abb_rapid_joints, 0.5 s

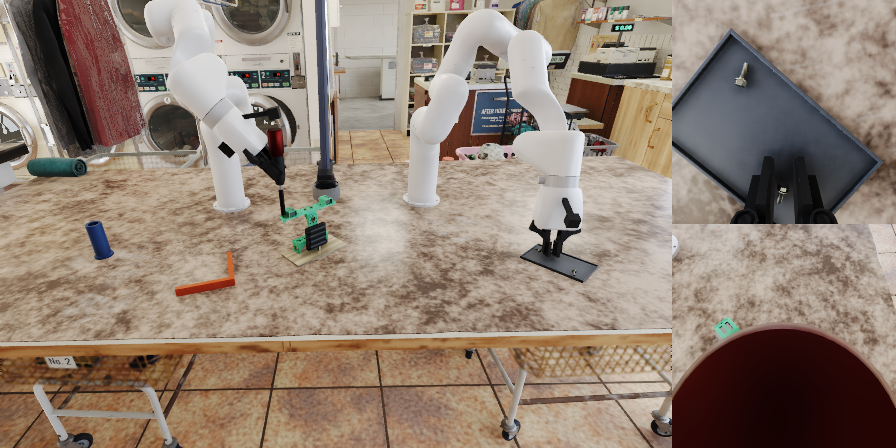R joints 36 -20 -19 141 43 51 84, 419 -104 253, 2 66 -75, 100 -4 0, 29. L joints -90 24 49 140 -21 15 -35, 445 582 32, 27 -5 -96, -17 -99 0, 14. Camera 1271 55 525, -89 -2 -45, 0 100 -3
T_ROB_R: MoveAbsJ [36.4,-19.5,-19.0,140.7,43.1,51.3,83.9], vmax, fine, tool0;
T_ROB_R: g_MoveTo 29.5;
T_ROB_L: MoveAbsJ [-90.0,24.1,49.4,140.0,-20.8,15.2,-34.8], vmax, fine, tool0;
T_ROB_L: g_MoveTo 13.7;

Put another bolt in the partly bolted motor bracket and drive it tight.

T_ROB_R: g_MoveTo 0.0;
T_ROB_L: MoveAbsJ [-89.7,24.2,49.0,140.1,-21.0,14.8,-34.7], vmax, fine, tool0;
T_ROB_L: g_MoveTo 7.6;
